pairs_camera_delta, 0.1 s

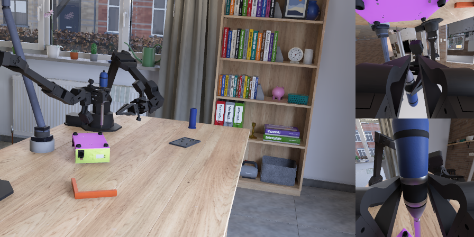R -300 -118 1665, 53 -23 82, 85 18 -50, 34. L -248 -26 1683, -80 24 -55, 56 0 -83, 13. Camera 1298, 7 -97 -22

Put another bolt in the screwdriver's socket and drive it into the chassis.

R: position x=-31 y=+7 z=+7 rotation rx=+0.3 ry=-3.0 rz=-0.8 grip=-4 | L: position x=-7 y=-28 z=-2 rotation rx=-6.1 ry=+6.5 rz=-7.1
